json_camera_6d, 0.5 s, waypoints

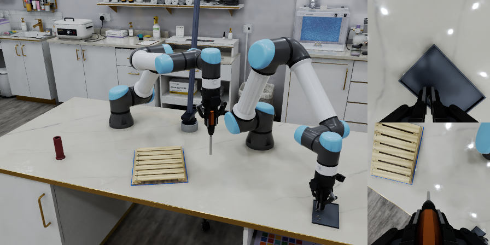R 115 -9 1507, 3 92 40, 95 -15 27, 30. L 534 318 1406, 1 92 40, 40 36 -84, 6. Camera 905, -2 -91 -41
{"right": {"position": [0.115, -0.009, 1.507], "rotation": [-0.311, -0.369, 0.876, 0.950, -0.151, 0.273], "gripper": 0.030}, "left": {"position": [0.534, 0.318, 1.406], "rotation": [0.915, -0.174, 0.364, 0.404, 0.363, -0.840], "gripper": 0.006}}

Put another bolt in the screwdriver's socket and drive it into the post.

{"right": {"position": [0.115, -0.010, 1.507], "rotation": [-0.311, -0.369, 0.876, 0.950, -0.150, 0.274], "gripper": 0.021}, "left": {"position": [0.554, 0.309, 1.407], "rotation": [0.915, -0.174, 0.365, 0.404, 0.363, -0.840], "gripper": 0.000}}
